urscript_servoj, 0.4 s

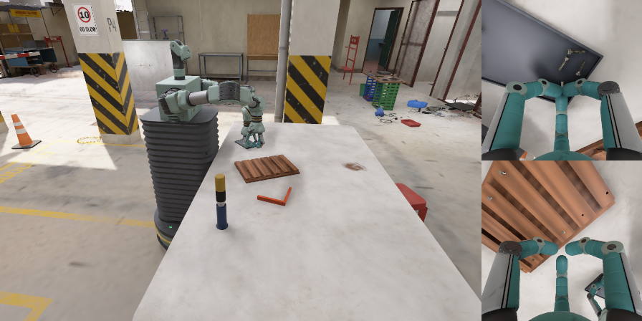R joints 107 24 -120 103 -106 83 98, 487 -132 101, 2 -11 -99, -67 74 -9, 13, tips 0 -15 133, 12 7 132, -13 7 132. L joints 80 27 -100 114 -135 95 69, 417 81 3, 2 -2 -100, 99 14 2, 1, tips 0 9 132, 7 -4 131, -7 -4 131. Torso joints 298. Base. Camera 585 -1430 702, -13 88 -47, 99 14 0
servoj([1.8754, 0.4131, -2.0959, 1.7996, -1.8432, 1.4511, 1.7084]) # right
rq_move(231) # right
set_thumb([0.000, -0.015, 0.133]) # right
set_index([0.012, 0.007, 0.132]) # right
set_middle([-0.013, 0.007, 0.132]) # right
servoj([1.3908, 0.4749, -1.7531, 1.9859, -2.3539, 1.6512, 1.1973]) # left
rq_move(253) # left
set_thumb([0.000, 0.009, 0.132]) # left
set_index([0.007, -0.004, 0.131]) # left
set_middle([-0.007, -0.004, 0.131]) # left
set_torso([0.298])
set_base([0.000, 0.000, 0.0000])

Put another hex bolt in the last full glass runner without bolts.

servoj([1.8759, 0.4135, -2.0959, 1.8008, -1.8436, 1.4513, 1.7091]) # right
set_index([0.012, 0.007, 0.133]) # right
servoj([1.4057, 0.4667, -1.7518, 1.9730, -2.3230, 1.6701, 1.1779]) # left
rq_move(255) # left
set_thumb([0.000, 0.006, 0.130]) # left
set_index([0.003, -0.003, 0.129]) # left
set_middle([-0.004, -0.003, 0.129]) # left
set_base([0.000, 0.000, 0.0001])
